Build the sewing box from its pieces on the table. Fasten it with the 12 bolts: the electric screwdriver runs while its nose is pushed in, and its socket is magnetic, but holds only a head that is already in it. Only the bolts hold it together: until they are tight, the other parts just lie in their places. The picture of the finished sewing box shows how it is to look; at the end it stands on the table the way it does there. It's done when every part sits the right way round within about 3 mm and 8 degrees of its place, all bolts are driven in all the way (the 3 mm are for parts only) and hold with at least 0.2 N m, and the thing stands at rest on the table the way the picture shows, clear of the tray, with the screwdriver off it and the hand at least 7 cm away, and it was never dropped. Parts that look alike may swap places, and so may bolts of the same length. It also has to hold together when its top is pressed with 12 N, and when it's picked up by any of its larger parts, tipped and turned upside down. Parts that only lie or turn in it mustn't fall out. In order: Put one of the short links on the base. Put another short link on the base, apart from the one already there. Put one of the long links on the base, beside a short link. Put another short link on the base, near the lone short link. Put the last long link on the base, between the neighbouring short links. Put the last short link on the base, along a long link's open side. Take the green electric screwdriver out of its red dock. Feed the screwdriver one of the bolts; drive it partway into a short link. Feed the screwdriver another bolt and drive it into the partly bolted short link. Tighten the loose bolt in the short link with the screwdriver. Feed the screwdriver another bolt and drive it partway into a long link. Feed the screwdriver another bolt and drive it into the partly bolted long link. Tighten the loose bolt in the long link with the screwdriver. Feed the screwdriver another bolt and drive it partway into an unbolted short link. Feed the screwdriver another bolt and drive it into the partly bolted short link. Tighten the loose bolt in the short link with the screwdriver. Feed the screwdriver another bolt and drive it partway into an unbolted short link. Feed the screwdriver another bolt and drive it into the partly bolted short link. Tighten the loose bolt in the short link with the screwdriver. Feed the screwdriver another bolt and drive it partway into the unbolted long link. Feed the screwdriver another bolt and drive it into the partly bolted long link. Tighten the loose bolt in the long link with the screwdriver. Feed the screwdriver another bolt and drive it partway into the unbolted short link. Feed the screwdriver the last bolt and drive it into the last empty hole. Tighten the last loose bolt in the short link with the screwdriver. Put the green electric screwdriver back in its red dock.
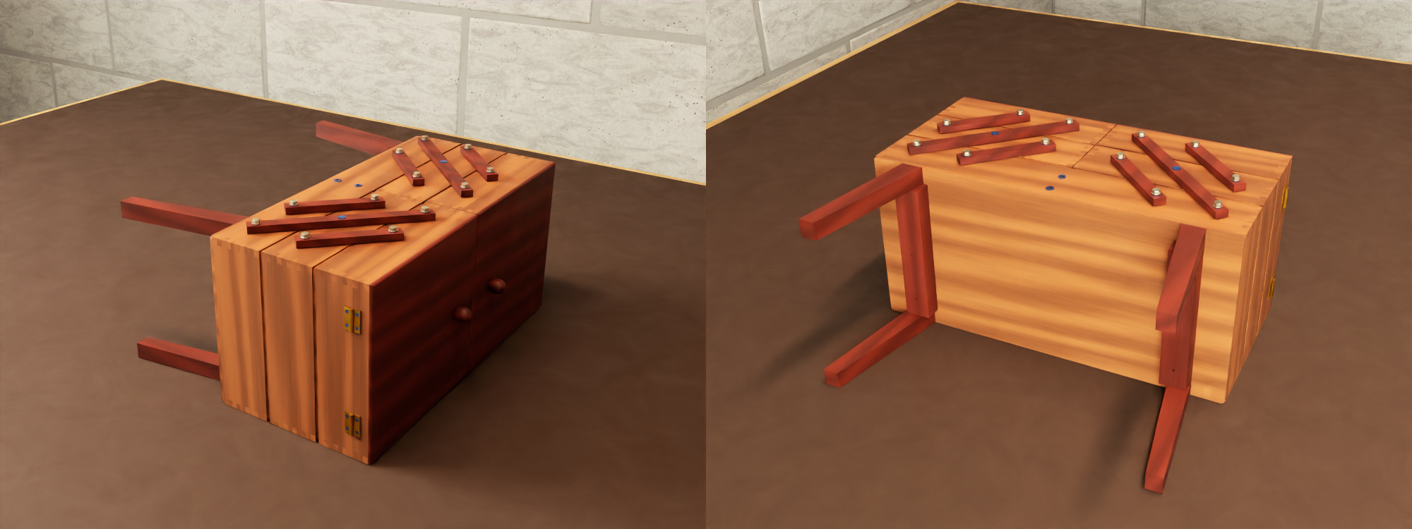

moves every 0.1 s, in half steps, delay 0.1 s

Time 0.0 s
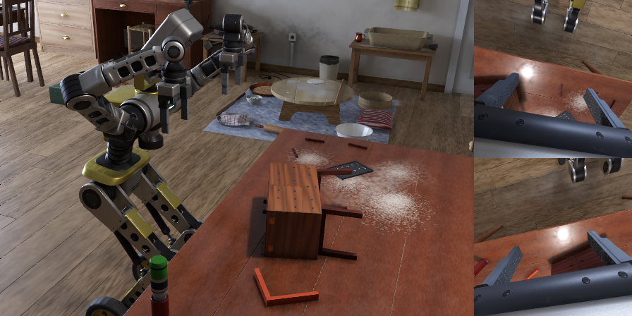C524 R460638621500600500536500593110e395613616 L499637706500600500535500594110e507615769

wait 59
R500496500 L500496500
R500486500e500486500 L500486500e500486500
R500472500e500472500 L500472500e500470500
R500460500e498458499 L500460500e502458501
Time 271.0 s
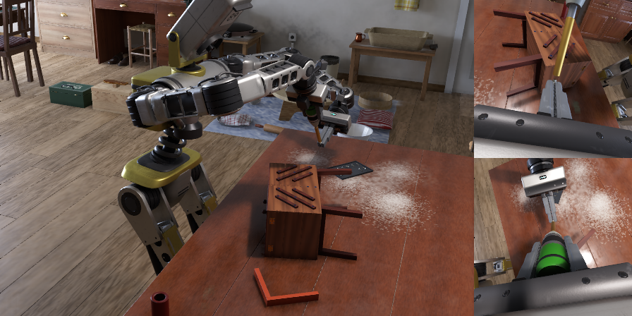C524 R562638647529581550587500450037e495598568 L572669665457552426413500550001e551624760

L502498501528500484500
L502498501524500487500
L502500501518500490500
L500500500510500494500
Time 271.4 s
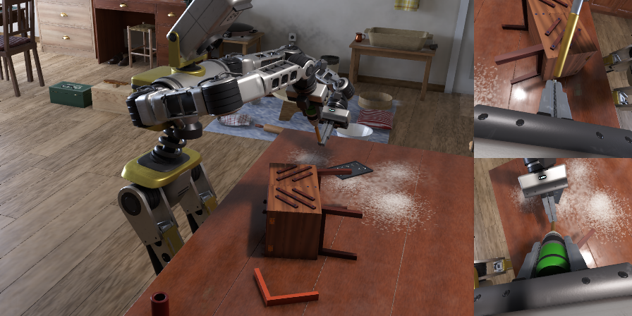C524 R562637647529581550587500450037e495598568 L573669666464570438413500550001e552622759

L499500502504500498500
L499502502
L500500500
L500500500
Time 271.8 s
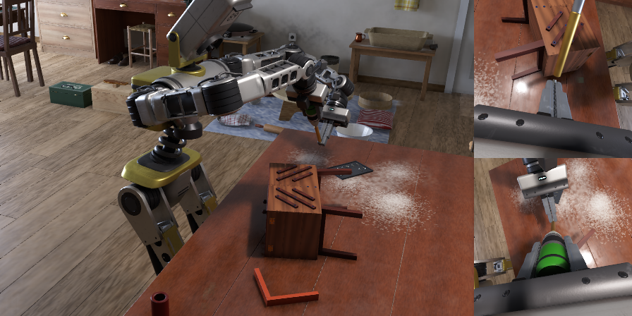C524 R562637647529581550587500450037e495598568 L573669666465572440413500550001e552622759

L500500500
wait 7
R502500501
R502502504
R502506504
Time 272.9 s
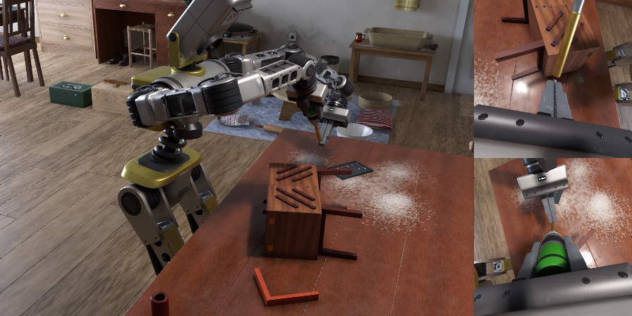C524 R562638647529581550587500450037e495599568 L573670666465572440413500550001e552622759

R502506504
R503508507
R502508508
R503508507
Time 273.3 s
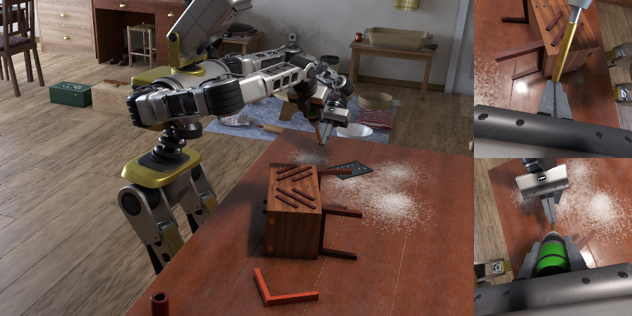C524 R563640649529581550587500450037e496599569 L573670666465572440413500550001e552622759

R505508508
R505508508
R503508507
R501508505
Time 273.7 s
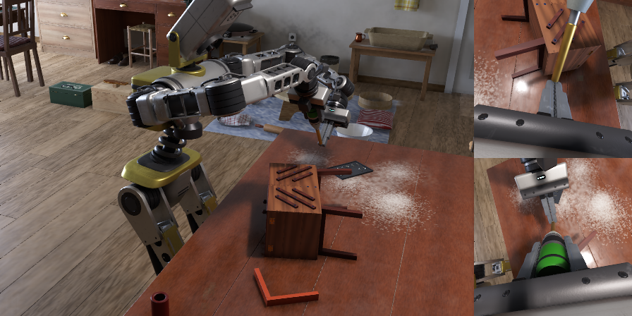C524 R563641649529582550587500450037e497600570 L573670666465573441413500550001e552622759

hold
R499502502 L496492495497500501500
R498498499
R498496496
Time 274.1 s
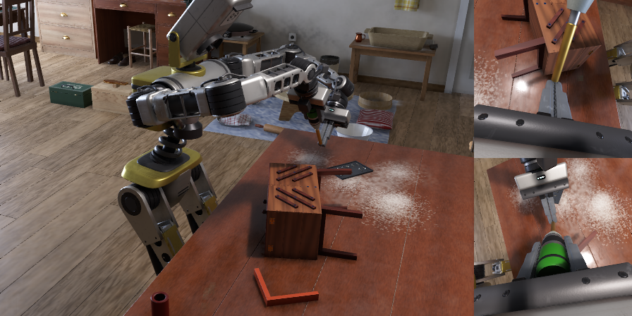C524 R563640649529582550587500450037e497600570 L573670666466573440413500550001e552622759

R498494496e496492500
hold
R500498500
hold
